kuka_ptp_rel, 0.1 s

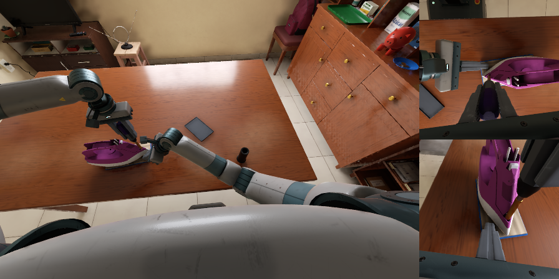R joints 22 -6 -55 91 31 -70 158, 450 283 23, 10 66 -75, 99 -15 0, 0. L joints 83 59 -97 123 -100 81 72, 490 302 171, 0 -1 -100, -12 99 -1, 29. Torso joints 766. Base. Camera 119 -5 715, 50 -5 -86, -9 -100 0

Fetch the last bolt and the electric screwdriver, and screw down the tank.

R: GRIP(0.4)
L: PTP_REL {A1 -0.11, A2 -0.03, A3 -0.03, A4 -0.06, A5 -0.10, A6 -0.08, A7 -0.01}
L: GRIP(19.0)
